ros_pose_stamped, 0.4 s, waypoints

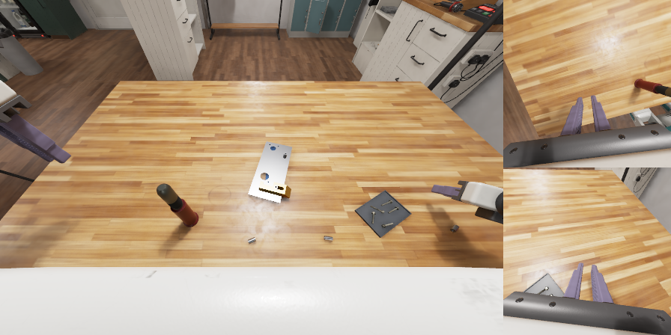R 369 -567 80, 57 -24 -78, -39 -92 0, 20. L 381 442 233, 0 0 -100, -14 -99 0, 20. Base. Head 0 55. Camera 142 0 526, 57 0 -82, 0 -100 0
right_pose: {position: {x: 0.3693, y: -0.5669, z: 0.0804}, orientation: {x: 0.925, y: -0.185, z: 0.324, w: 0.067}}
right_gripper: {position: 0.0195}
left_pose: {position: {x: 0.3808, y: 0.4419, z: 0.2328}, orientation: {x: 0.997, y: -0.071, z: 0.000, w: 0.001}}
left_gripper: {position: 0.0203}
base: {forward: 0.0000, left: 0.0000, turn_left: 0.000}
head: {pan: 0.000, tilt: 0.960}

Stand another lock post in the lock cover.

right_pose: {position: {x: 0.3762, y: -0.6425, z: 0.0370}, orientation: {x: 0.883, y: -0.212, z: 0.407, w: 0.097}}
left_pose: {position: {x: 0.3805, y: 0.4419, z: 0.2321}, orientation: {x: 0.997, y: -0.071, z: -0.001, w: 0.000}}
base: {forward: -0.0002, left: 0.0000, turn_left: 0.000}
